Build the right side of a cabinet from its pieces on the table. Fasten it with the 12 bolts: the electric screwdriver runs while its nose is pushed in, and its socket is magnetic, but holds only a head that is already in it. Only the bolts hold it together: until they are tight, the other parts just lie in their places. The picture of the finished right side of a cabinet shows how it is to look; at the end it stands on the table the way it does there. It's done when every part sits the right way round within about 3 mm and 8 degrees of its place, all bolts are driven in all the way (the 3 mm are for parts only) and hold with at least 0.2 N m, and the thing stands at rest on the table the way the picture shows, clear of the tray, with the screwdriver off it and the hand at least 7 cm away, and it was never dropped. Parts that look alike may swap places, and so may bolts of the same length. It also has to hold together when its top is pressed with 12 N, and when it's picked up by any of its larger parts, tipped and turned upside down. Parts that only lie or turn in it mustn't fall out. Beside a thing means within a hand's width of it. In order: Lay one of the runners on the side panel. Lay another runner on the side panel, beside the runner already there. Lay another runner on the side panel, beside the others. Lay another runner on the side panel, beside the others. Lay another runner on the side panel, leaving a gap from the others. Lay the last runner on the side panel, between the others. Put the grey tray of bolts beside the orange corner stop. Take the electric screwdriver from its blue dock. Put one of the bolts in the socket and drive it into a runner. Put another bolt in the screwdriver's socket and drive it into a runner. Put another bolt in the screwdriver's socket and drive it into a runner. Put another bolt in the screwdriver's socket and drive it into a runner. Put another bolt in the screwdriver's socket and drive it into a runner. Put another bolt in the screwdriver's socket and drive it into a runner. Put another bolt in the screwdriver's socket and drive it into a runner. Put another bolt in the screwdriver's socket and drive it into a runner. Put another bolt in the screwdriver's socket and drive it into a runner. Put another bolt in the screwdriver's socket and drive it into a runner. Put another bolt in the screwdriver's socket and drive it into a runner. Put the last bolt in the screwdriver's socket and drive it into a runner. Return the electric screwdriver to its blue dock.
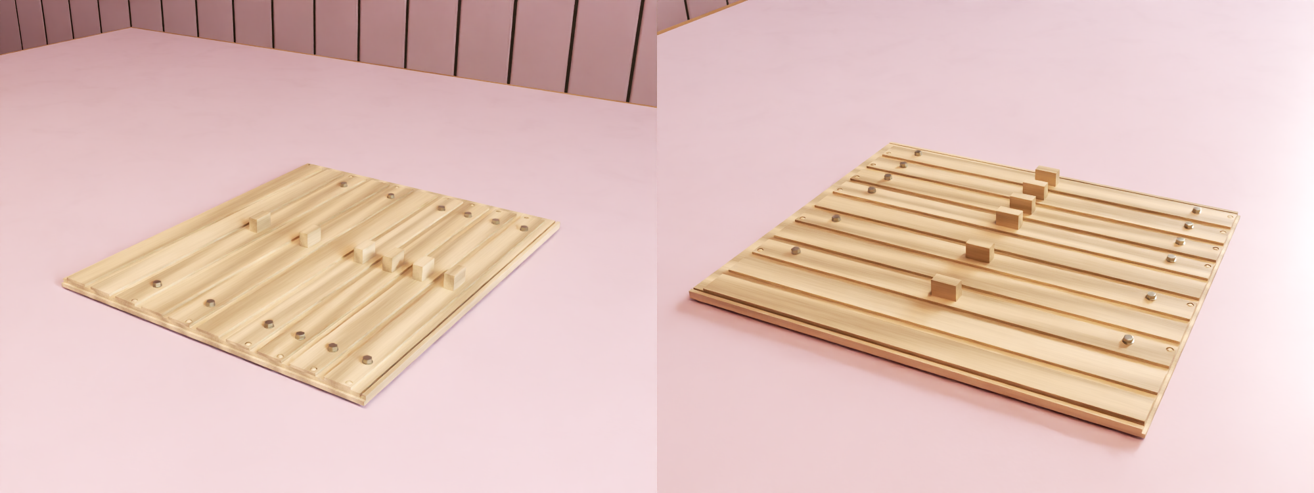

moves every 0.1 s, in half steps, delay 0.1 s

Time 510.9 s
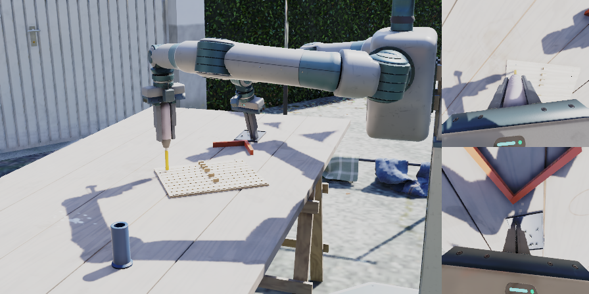C517 R532653778519595524423500564002e592577803 L454626684500600501586500551035e497551610

hold
R500498500
R500494500
R501490498 L502508496
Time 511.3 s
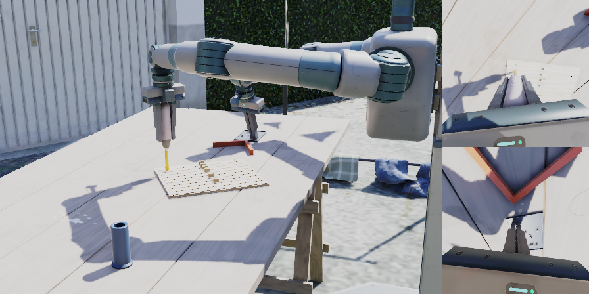C517 R532653778519595524423500564002e592577803 L454626684500600501586500551035e497551610

R501484498
R501482498
R501482498
hold
